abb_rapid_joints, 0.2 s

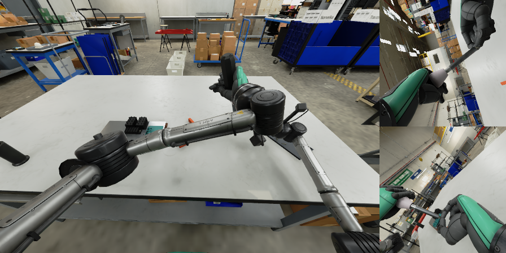R joints 36 28 -7 79 120 -71 11, 567 -150 126, -33 94 7, 94 33 0, 0, tips 17 39 107, 19 51 108, 6 45 63, -10 43 56, -22 42 51. L joints 82 -2 -71 95 -17 -101 0, 588 -68 242, 66 69 -30, -75 65 -17, 0, tips 16 -63 116, 22 -47 118, 4 -31 116, -9 -36 73, -23 -36 70. Torso joints 152. Base. Head 2 29. Camera 199 2 435, 73 2 -69, 3 -100 -1
T_ROB_R: MoveAbsJ [36.1,28.5,-6.7,79.5,119.6,-71.0,11.3], vmax, fine, tool0;
T_ROB_R: g_MoveTo 0.0;
T_ROB_R: Set_thumb [17.1,38.6,106.9];
T_ROB_R: Set_index [19.2,51.0,108.0];
T_ROB_R: Set_middle [6.5,45.2,62.6];
T_ROB_R: Set_ring [-10.0,43.1,55.9];
T_ROB_R: Set_little [-21.9,41.8,51.1];
T_ROB_L: MoveAbsJ [81.7,-2.0,-71.4,95.4,-17.4,-101.2,-0.3], vmax, fine, tool0;
T_ROB_L: g_MoveTo 0.0;
T_ROB_L: Set_thumb [15.9,-62.6,116.0];
T_ROB_L: Set_index [22.1,-46.9,118.0];
T_ROB_L: Set_middle [4.0,-31.5,115.8];
T_ROB_L: Set_ring [-9.4,-36.3,73.1];
T_ROB_L: Set_little [-22.9,-35.8,70.3];
Set_torso [152.4];
Set_base [0.0,0.0,0.0];
Set_head [1.5,28.9];

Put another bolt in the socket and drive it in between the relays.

T_ROB_R: MoveAbsJ [36.1,28.5,-6.7,79.6,119.6,-71.0,11.3], vmax, fine, tool0;
T_ROB_R: g_MoveTo 0.3;
T_ROB_R: Set_thumb [19.5,52.5,98.5];
T_ROB_R: Set_index [22.8,38.8,98.5];
T_ROB_R: Set_middle [6.5,45.0,63.2];
T_ROB_R: Set_ring [-10.1,42.5,56.3];
T_ROB_R: Set_little [-21.6,41.7,51.1];
T_ROB_L: MoveAbsJ [82.9,-2.4,-71.9,94.6,-16.0,-101.6,-0.7], vmax, fine, tool0;
T_ROB_L: g_MoveTo 0.6;
T_ROB_L: Set_thumb [24.4,-72.8,109.7];
T_ROB_L: Set_index [19.2,-36.2,111.9];
T_ROB_L: Set_middle [4.0,-32.1,116.3];
T_ROB_L: Set_ring [-9.9,-39.8,65.9];
T_ROB_L: Set_little [-21.2,-39.3,59.4];
Set_base [0.0,-0.1,0.0];
